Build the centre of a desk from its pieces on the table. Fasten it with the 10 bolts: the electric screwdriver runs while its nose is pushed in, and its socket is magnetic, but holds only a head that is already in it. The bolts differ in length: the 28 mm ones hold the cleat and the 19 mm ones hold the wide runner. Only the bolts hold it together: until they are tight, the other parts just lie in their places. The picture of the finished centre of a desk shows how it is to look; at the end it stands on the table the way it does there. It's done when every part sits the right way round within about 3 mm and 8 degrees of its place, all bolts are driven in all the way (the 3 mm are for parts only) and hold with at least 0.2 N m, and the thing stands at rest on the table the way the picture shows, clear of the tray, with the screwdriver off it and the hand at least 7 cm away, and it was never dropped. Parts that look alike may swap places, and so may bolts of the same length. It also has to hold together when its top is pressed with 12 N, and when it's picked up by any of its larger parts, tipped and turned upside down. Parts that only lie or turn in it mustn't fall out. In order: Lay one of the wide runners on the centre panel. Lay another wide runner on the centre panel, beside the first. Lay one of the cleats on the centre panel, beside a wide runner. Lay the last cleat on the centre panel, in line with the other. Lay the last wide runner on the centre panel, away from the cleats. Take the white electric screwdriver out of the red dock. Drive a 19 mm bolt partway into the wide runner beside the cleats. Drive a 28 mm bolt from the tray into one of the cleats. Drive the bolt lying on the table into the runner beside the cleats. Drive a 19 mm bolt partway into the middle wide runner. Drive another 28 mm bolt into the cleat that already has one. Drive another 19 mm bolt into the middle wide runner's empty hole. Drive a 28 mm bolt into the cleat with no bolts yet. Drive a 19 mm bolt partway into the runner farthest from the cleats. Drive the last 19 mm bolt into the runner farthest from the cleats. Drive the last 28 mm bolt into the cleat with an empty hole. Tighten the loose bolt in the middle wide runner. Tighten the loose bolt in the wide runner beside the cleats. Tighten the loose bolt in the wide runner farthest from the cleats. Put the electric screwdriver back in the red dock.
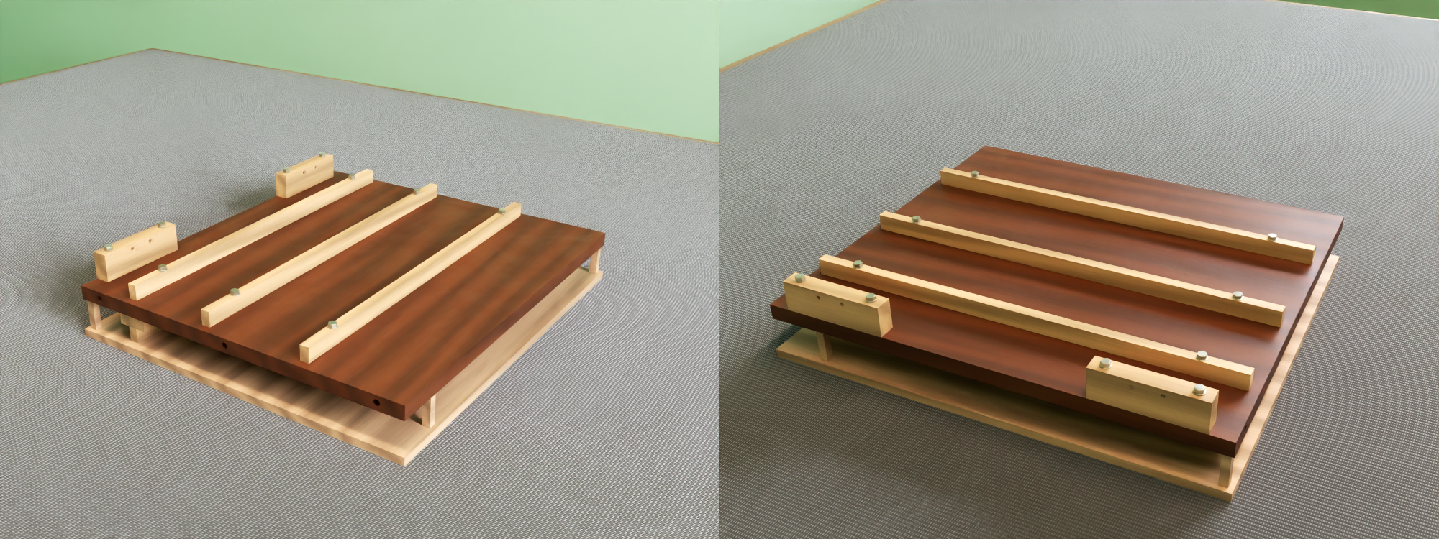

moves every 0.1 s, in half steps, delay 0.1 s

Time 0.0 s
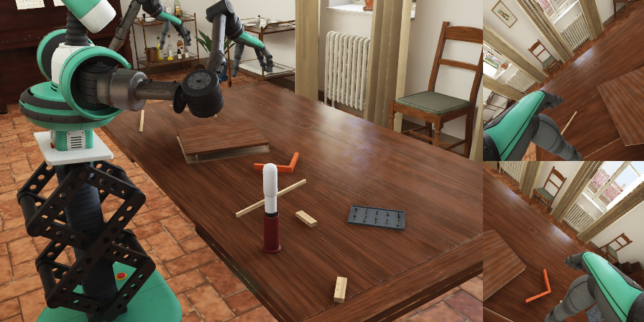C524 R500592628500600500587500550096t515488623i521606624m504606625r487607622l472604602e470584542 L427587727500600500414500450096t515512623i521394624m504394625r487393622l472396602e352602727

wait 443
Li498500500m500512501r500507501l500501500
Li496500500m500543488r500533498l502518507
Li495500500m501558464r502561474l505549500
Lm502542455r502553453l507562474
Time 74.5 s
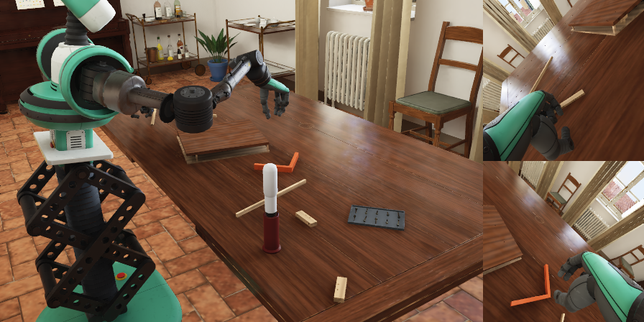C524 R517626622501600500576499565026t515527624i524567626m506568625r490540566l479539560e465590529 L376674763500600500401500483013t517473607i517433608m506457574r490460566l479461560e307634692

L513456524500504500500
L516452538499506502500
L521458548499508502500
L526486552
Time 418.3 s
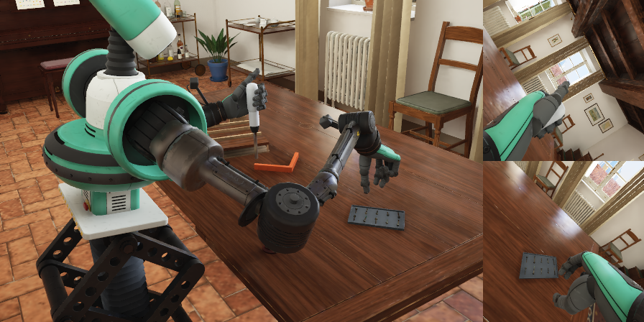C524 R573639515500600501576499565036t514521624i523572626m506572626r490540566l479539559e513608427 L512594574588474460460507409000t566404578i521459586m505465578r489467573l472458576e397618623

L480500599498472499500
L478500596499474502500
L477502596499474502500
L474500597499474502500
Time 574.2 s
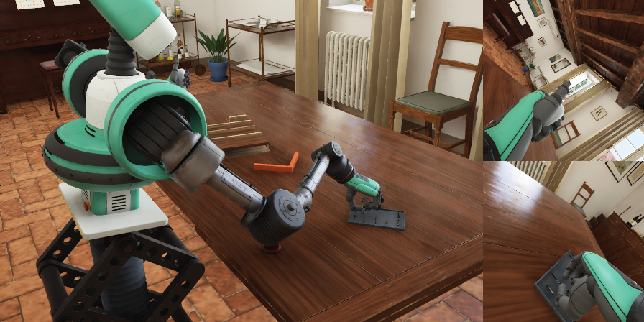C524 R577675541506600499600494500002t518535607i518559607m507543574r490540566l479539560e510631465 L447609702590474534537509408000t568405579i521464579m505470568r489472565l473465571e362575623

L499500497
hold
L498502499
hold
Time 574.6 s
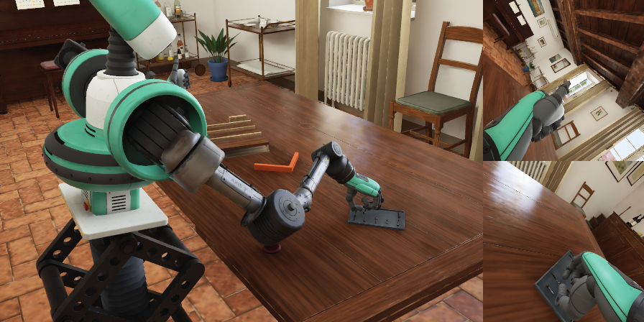C524 R577675541506600499600494500002t518535607i518559607m507543574r490540566l479539560e510631465 L447609701590474534537509408000t568405579i521464579m505470568r489472565l473465571e362575623

hold
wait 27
L498496499
L498492499
L500492500
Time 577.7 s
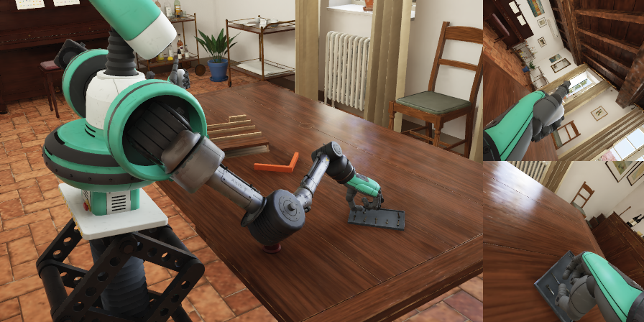C524 R577675541506600499600494500002t518535607i518559607m507543574r490540566l479539560e510631465 L446609701590474534537509408000t568405579i521464579m505470568r489472565l473465571e362575623

L502494501
hold
hold
L500500500
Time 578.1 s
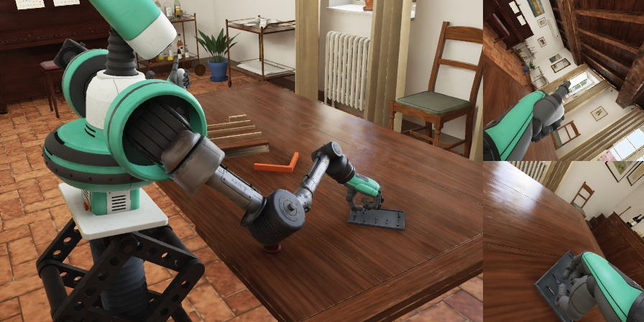C524 R577675541506600499600494500002t518535607i518559607m507543574r490540566l479539560e510631465 L447608702590474534537509408000t568405579i521464579m505470568r489472565l473465571e362575623

hold
L500502500
L500502500
hold
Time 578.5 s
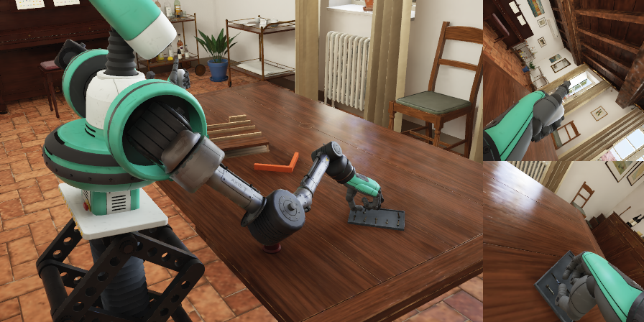C524 R577675541506600499600494500002t518535607i518559607m507543574r490540566l479539560e510630465 L447609702590474534537509408000t568405579i521464579m505470568r489472565l473465571e363575623

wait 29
L500502500
L500506500
hold
L498506499
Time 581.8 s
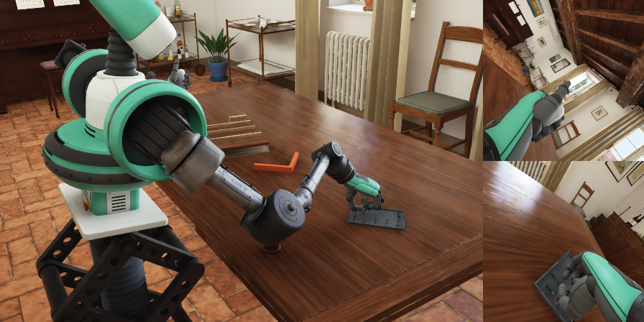C524 R577675541506600499600494500002t518535607i518559607m507543574r490540566l479539560e510630465 L447609702590474534537509408000t568406579i521464579m505470568r489472565l473465571e363576623

L498508499
hold
L500508500
L500508500
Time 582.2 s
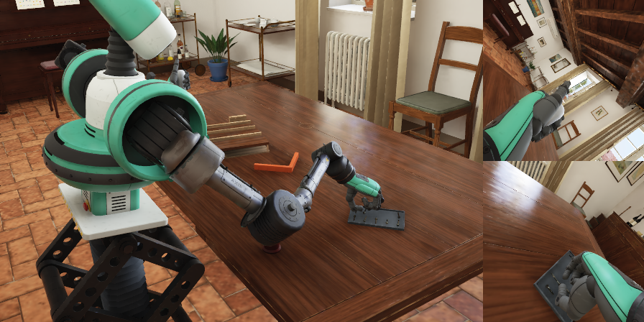C524 R577675541506600499600494500002t518535607i518559607m507543574r490540566l479539560e510630465 L447610702590474534537510408000t568406579i521464579m505470568r489472565l473465571e363576623

Ll500500496
L497508501
L497508501
L497510501
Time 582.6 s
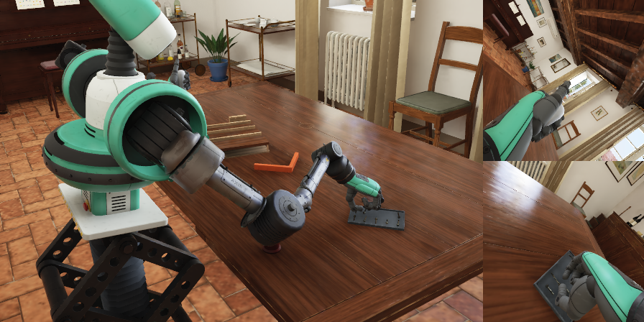C524 R577675541506600500600494500002t518535607i518559607m507543574r490540566l479539560e510630465 L447610702590474534537510408000t568406579i521464579m505470568r489472565l473465570e363576623

hold
hold
hold
L498510499
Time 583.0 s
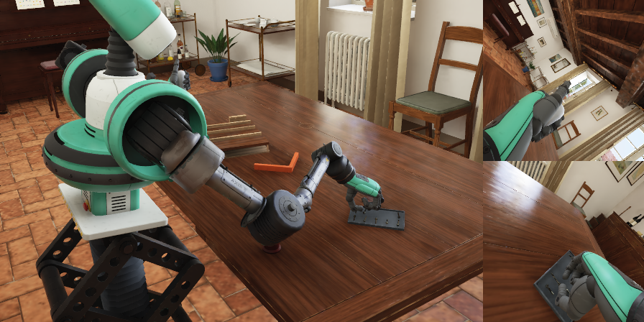C524 R577675541506600500600494500002t518535607i518559607m507543574r490540566l479539560e510630465 L447610702590474534537510408000t568406579i521464579m505470568r489472565l473465570e363576623

hold
hold
hold
L497510501
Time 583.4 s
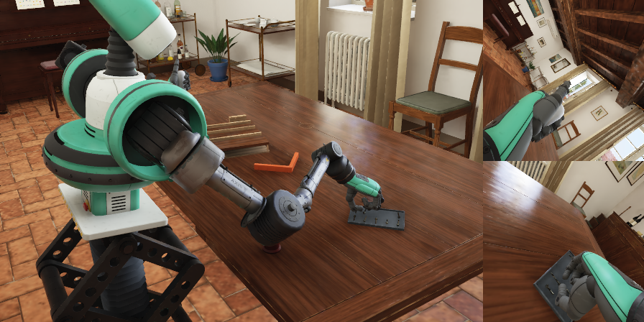C524 R577675541506600500600494500002t518535607i518559607m507543574r490540566l479539560e510630465 L447610701590474534537510408000t568406579i521464579m505470568r489472565l473465570e363577623

hold
hold
L499510502
hold
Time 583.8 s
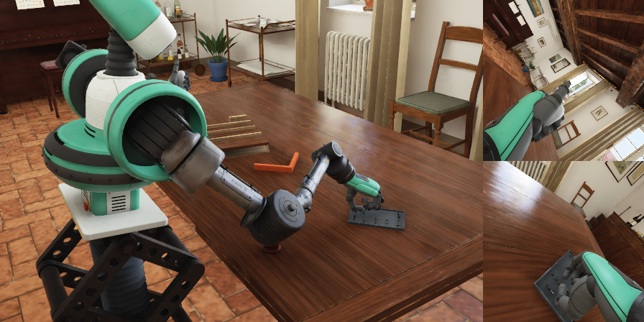C524 R577675541506600500600494500002t518535607i518559607m507543574r490540566l479539560e510630465 L447611702590474534537510408000t568406579i521464579m505470568r489472565l473465570e363577623

L497510501
L497510501498500499500
hold
hold
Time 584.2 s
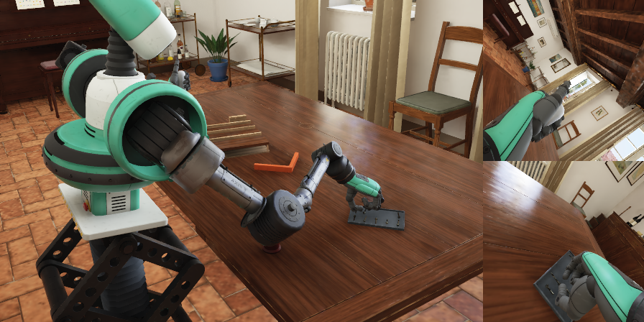C524 R577675541506600500600494500002t518535607i518559607m507543574r490540566l479539560e510630465 L447611702590474534537509408000t568406579i521464579m505470568r489472565l473465570e363577623

hold
hold
hold
Le507498505
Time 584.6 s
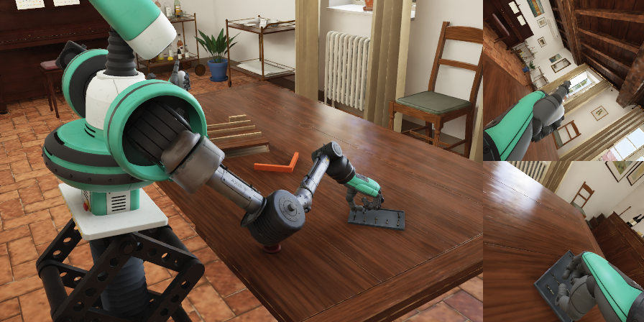C524 R577675541506600500600494500002t518535607i518559607m507543574r490540566l479539560e510630465 L447611702590474534537509408000t568406579i521464579m505470568r489472565l473465570e363577623

Re498500499 L497502501
L496492501
R496508499499500502500 L499486502
L501468504
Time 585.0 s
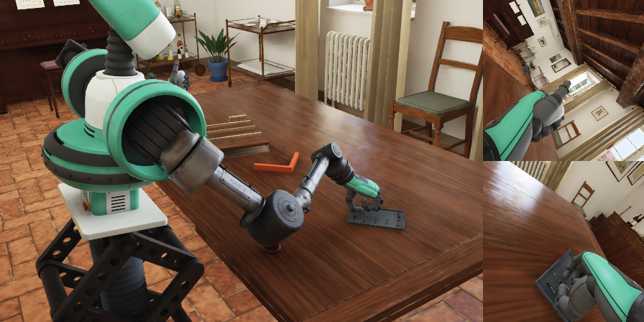C524 R577675541506600499600494500002t518535607i518559607m507543574r490540566l479539560e510631465 L447610702590474534537509408000t568406579i521464579m505470568r489472565l473465570e364576623

L499462502
L499466497
L501476496
L503486499
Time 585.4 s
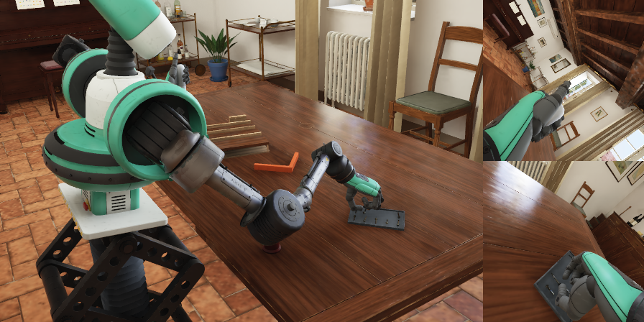C524 R577675541506600500600494500002t518535607i518559607m507543574r490540566l479539560e510630465 L447604702590474534538509408000t568406579i521464579m505470568r489472565l473466570e362572622

hold
L500496500
hold
L499496497
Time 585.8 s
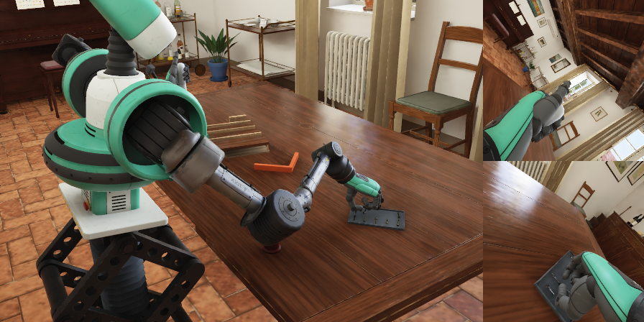C524 R577675541506600500600494500002t518535607i518559607m507543574r490540566l479539560e510631465 L447603702590474534537509408000t568406579i521464579m505470568r489472565l473466570e362571622

hold
hold
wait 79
R499500502
R501502504
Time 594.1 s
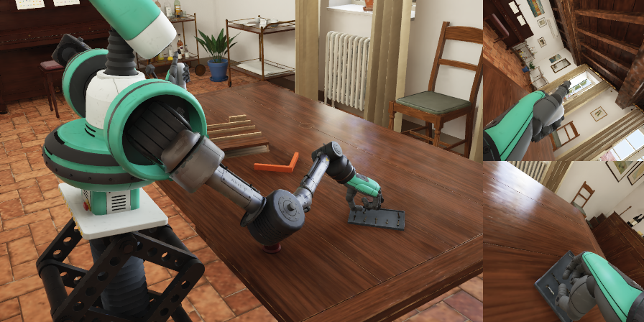C524 R577675541506600500600494500002t518535607i518559607m507543574r490540566l479539560e510631465 L447603702590474534537509408000t568406579i521464579m505470568r489472565l473466570e362571622

R502506507
R501508509
R501508509
R502508505
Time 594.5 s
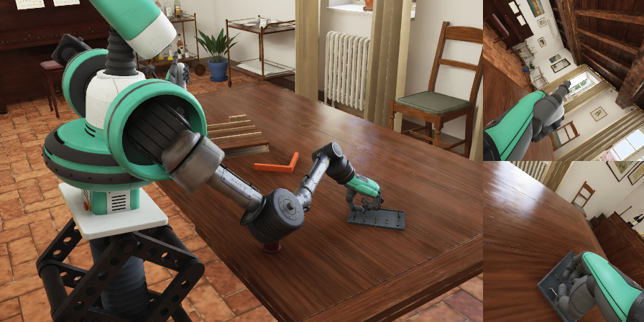C524 R577676543505600500600495500002t518535607i518559607m507543574r490540566l479539560e510631467 L447603702590474534537509408000t568406579i521464579m505470568r489472565l473466570e362571622

R502508501
R501508498
R499506497
hold
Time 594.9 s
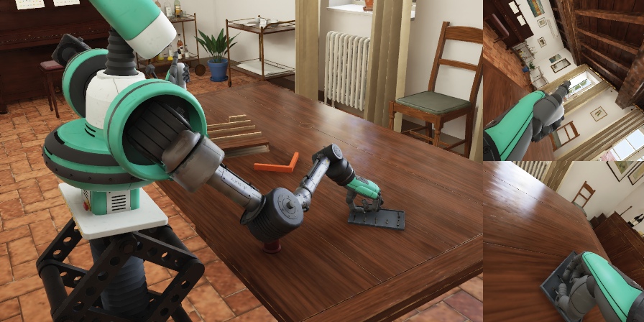C524 R577678544506600500600494500001t517535606i518559607m507543574r490540566l479539560e510631468 L447603702590474534537509408000t568406579i521464579m505470568r489472565l473466570e362571622

R500500500
Rt500498501
hold
hold
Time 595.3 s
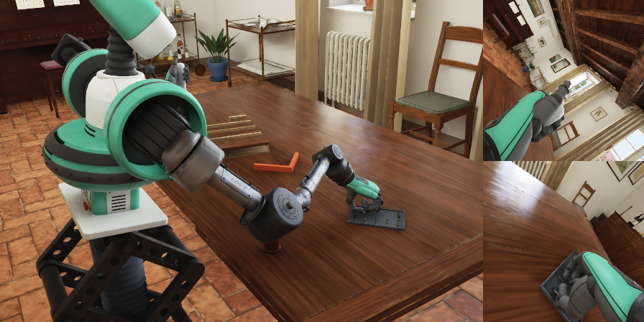C524 R577678544505600500600495500001t517535606i518559607m507543574r490540566l479539560e510631468 L447603702590474534537509408000t568406579i521464579m505470568r489472565l473466570e362571622

hold
hold
hold
hold
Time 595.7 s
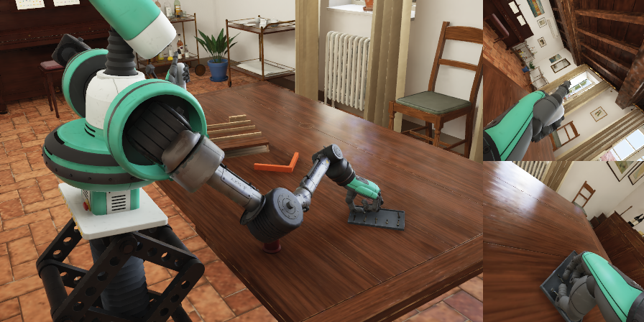C524 R577678544505600500600495500002t517534606i518559607m507543574r490540566l479539560e510631468 L447603702590474534537509408000t568406579i521464579m505470568r489472565l473466570e362571622

hold
hold
hold
hold
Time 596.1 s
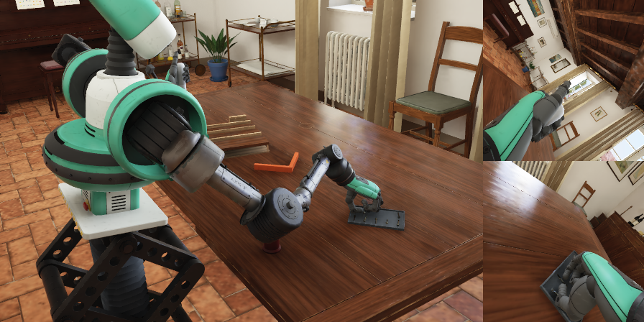C524 R577678544505600500600495500002t517534606i518559607m507543574r490540566l479539560e510631468 L447603702590474534537509408000t568406579i521464579m505470568r489472565l473466570e362571622

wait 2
R498502499
R498504499
hold
R501506498t500501500
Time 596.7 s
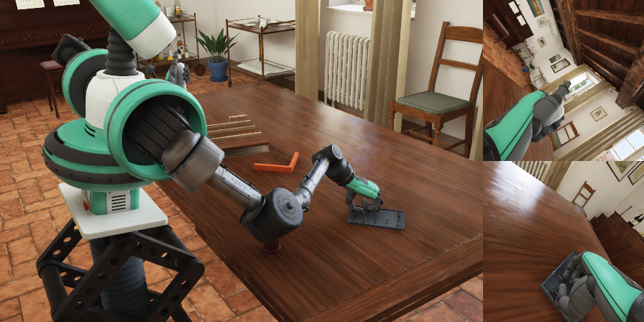C524 R577678544506600500600494500002t517535606i518559607m507543574r490540566l479539560e509631468 L447603702590474534537509408000t568406579i521464579m505470568r489472565l473466570e362571622

Rt501505498i501495498m500500499r500500498l500500499
Rt502510495i502490495m500500497r500500497l500500497
Rt502513493i503487493m500500497r500500497
Rt501509496i501492496m500500497r500500497l501500497
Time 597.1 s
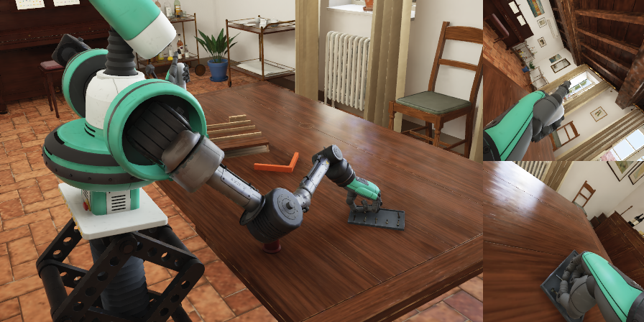C524 R577678543505600500600495500000t518540603i519554605m507543572r490540564l479539558e509631468 L447603702590474534537509408000t568406579i521464579m505470568r489472565l473466570e362571622

R500504500t501509496i502492496m500500497r500500497
Rt501511495i502490495m500500497r500500497l501501498
R498506499t501508496i501491496m500500497r500500497l500500498
Rt501506497i499494497m500500497l500500498
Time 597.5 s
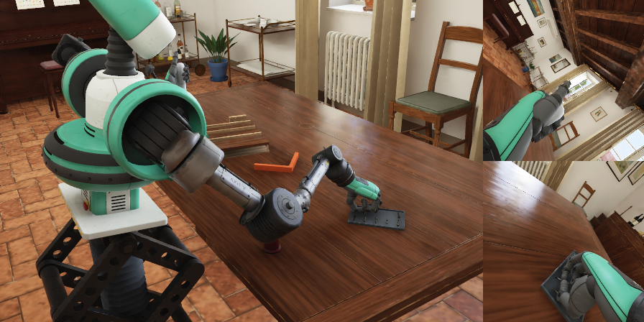C524 R577678544506600500600494500000t518541604i520554606m507543568r490540561l479539555e509631468 L447603702590474534537509408000t568406579i521464579m505470568r489472565l473466570e362571622

Rt501503499i500496498m500500497r500501497l500500498
Rt502507497i502492496m500501498l500501499
Rt501505498i501494497
Rt501502499i500496498m500501501r499502500l500501500
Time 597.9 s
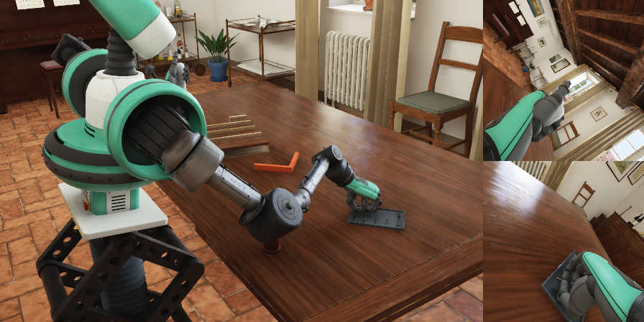C524 R577678544506600500600494500000t518541604i520554606m507544565r490541557l479540552e509631468 L447603702590474534537509408000t568406579i521464579m505470568r489472565l473466570e362571622

Rm500500502r499501502l500501501
Rt501502500i500497499l500500502
Rt501500501i500499500m500500503r500500502
Rr500500502l501499502
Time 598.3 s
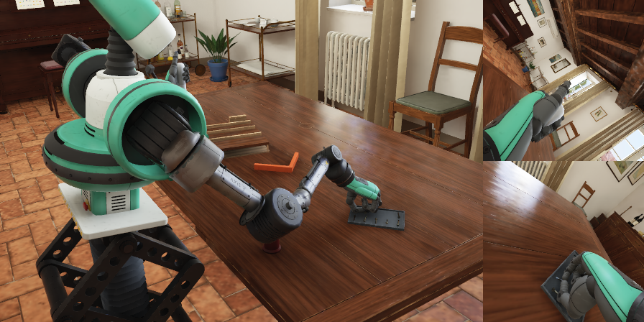C524 R577678544506600500600494500000t518541604i519554606m507544566r490542559l478541554e509631468 L447603702590474534537509408000t568406579i521464579m505470568r489472565l473466570e362571622

Rt501501500i500498499
Ri500499500m499500501
Rm499499501r500499501l500500501e446548534
Rt500500501
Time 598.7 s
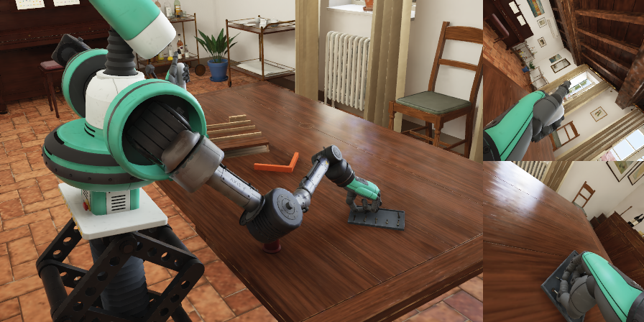C524 R577678544506600500600494500000t518541604i519554606m506544569r490541561l479540555e509631468 L447603702590474534537509408000t568406579i521464579m505470568r489472565l473466570e362571622

Rt500501500i500498499m500500501
hold
hold
hold
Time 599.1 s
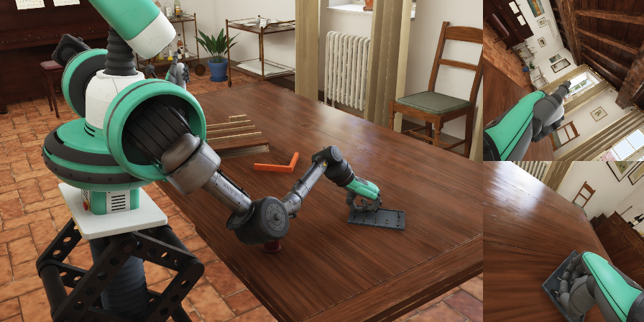C524 R577678544506600500600494500000t518541604i519554606m506544570r490541562l479540556e503637472 L447603702590474534537509408000t568406579i521464579m505470568r489472565l473466570e362571622

hold
R501502496
R501492496
R501484498
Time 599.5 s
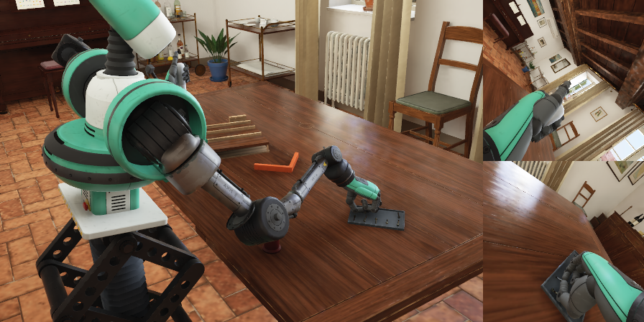C524 R577678543505600500600495500000t518541605i519554606m506544570r490541562l479540556e503637472 L447603702590474534537509408000t568406579i521464579m505470568r489472565l473466570e362571622

R500478500
R499482497t500502499i500497499
Rt500503499
Rt500504499i501496498l500500499
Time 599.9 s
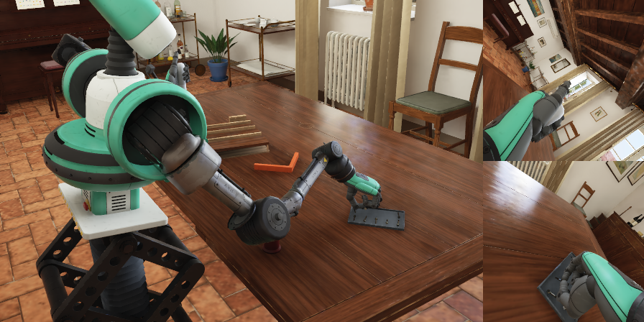C524 R577675543506600500600494500000t518541605i519554607m506544570r490541562l479540556e503637472 L447603702590474534537509408000t568406579i521464579m505470568r489472565l473466570e362571622

Rt500505498i501495497m500500499r500501499
Ri501494497
R500498500t500506497
Rt501507497i502493496m500500499r500500499
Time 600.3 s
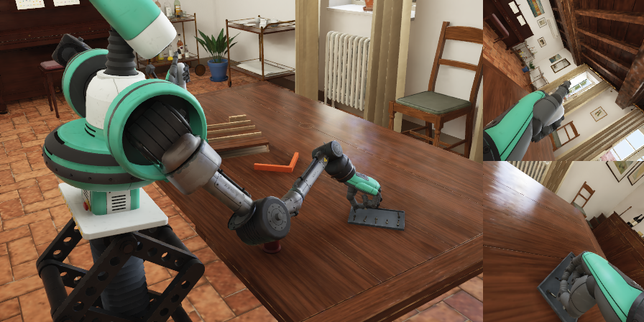C524 R577675543506600500600494500000t518541605i519554607m506544569r490541561l478540555e503636472 L447603702590474534537509408000t568406579i521464579m505470568r489472565l473466570e362571622

Rt501508496i502492495l501501499
Ri501491495m500500499r500500499
Rt501509495i500491494m500500499
Ri501490494m500501498r500501499l500500499
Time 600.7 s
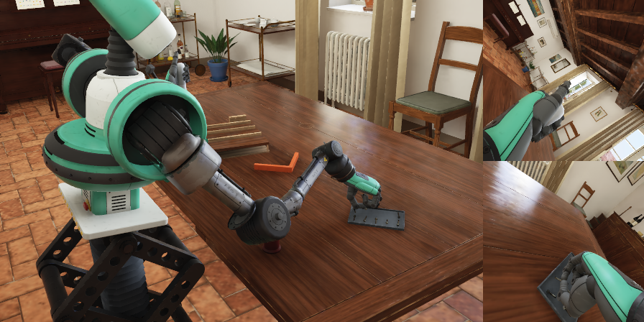C524 R577675543506600500600494500000t518541606i519554608m506544568r490541560l479541554e503636472 L447603702590474534537509408000t568406579i521464579m505470568r489472565l473466570e362571622

Rt502510494i502490493
Ri502489493r500500498l500500499
Rt502511493i502488492m500500499
Rr500500499
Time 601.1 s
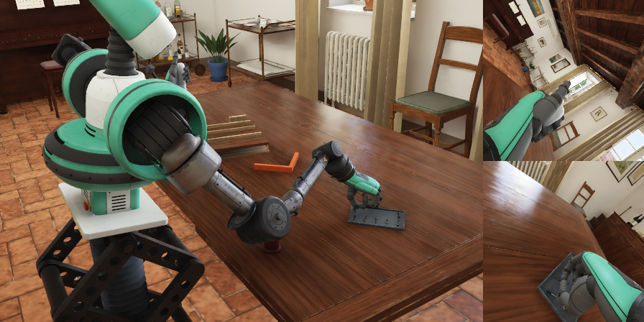C524 R577675543506600500600494500000t518542606i521554608m506545566r490542559l479541553e503636472 L447603702590474534537509408000t568406579i521464579m505470568r489472565l473466570e362571622

Rt502512492i501487491m500500499r500501499l500501499
Rt502513492m500500499
Ri501486490
Rt503514491i503486490m500500499r500500499l500500499
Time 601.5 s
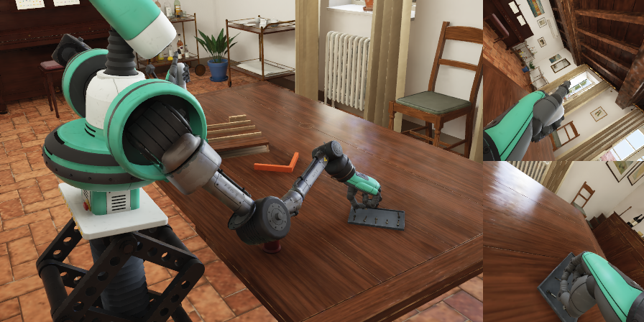C524 R577675543506600500600494500000t517542606i519554608m506545565r490542558l478542552e503636472 L447603702590474534537509408000t568406579i521464579m505470568r489472565l473466570e362571622

Ri503485489
Rt503515490m500500499
Rr500501499
hold
Rm500501499
hold
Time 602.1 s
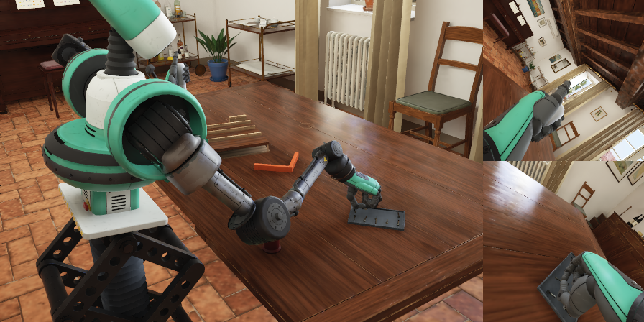C524 R577675543506600500600494500000t517542606i519554608m506545563r490543556l478541551e503636472 L447603702590474534537509408000t568406579i521464579m505470568r489472565l473466570e362571622

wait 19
Rt503514491
R500496500 L503496497
R497492501498498499500 L512494491498502499500
R499484504496496499500 L528492480497504497500
R499478508491494495500 L548490466496506494500
R500474517484490492500 L567488456493508491500
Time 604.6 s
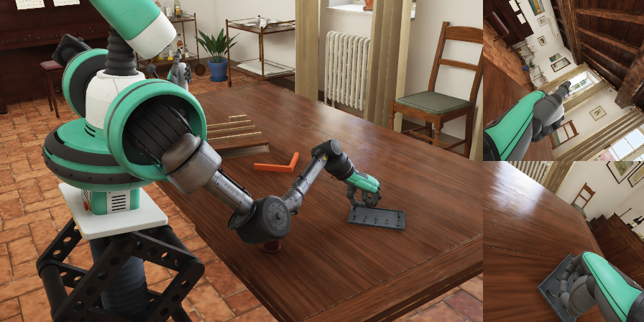C524 R577673544506600498600494501000t517542606i519554608m506545563r490543556l478541551e504636472 L450602700590473533536507407000t568406579i521464579m505470568r489472565l473466570e362571622

R498476525478484490500 L580488448491510490500
R496480530475482487500 L587490446491512490500
R495482532473480486500 L590484443493512491500
R495482532471480485500 L590480443493512491500
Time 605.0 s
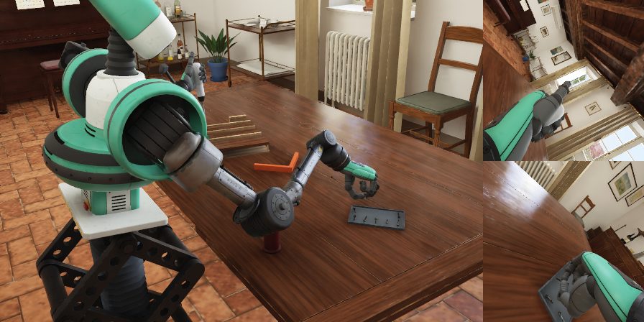C524 R577668548514598485598487513000t517542606i519554608m506545563r490543556l478541551e506633477 L466600690590468529530499405000t568406579i521464579m505470568r489472565l473466570e365578624

R495484532471480485500i504485488 L588480444491510490500
R494486534473478486500 L585482445491510490500
R497484533473478486500 L581486444490510492500
R497484533471480485500 L582488442490512492500
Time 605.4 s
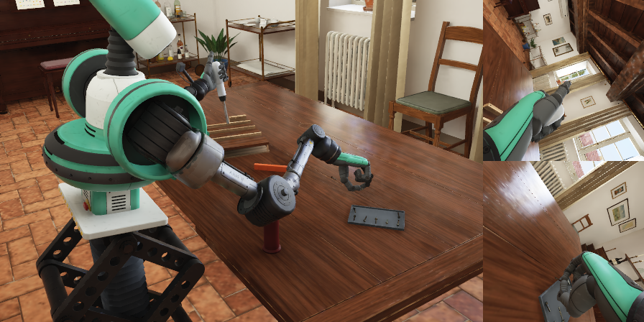C524 R576665555528591468593482531000t518542606i519554608m506545563r490543556l478541551e507630483 L485597678590462524522491403000t568406579i521464579m505470568r489472565l473466570e372589627

R496486530471480485500 L585490441490512492500
R494486530473480486500 L586488444491510490500
R496486528473478486500 L589488447493510491500e573554498
R496488528473478486500 L589486447492510493500
